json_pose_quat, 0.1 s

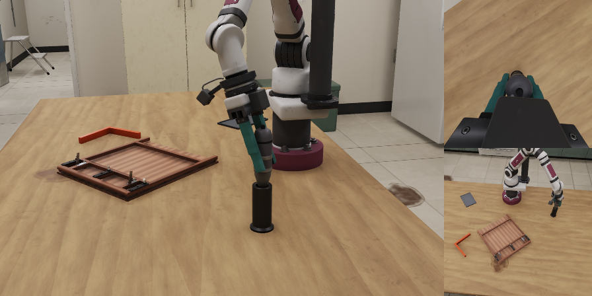R 153 366 901, -27 22 -94, 64 77 0, 35. Camera 360 1285 1254, -13 -94 -33, -99 14 -2
{"arm": {"position": [0.153, 0.366, 0.901], "rotation": [0.166, -0.336, -0.925, -0.060], "gripper": 0.035}}

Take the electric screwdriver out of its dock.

{"arm": {"position": [0.153, 0.367, 0.932], "gripper": 0.001}}
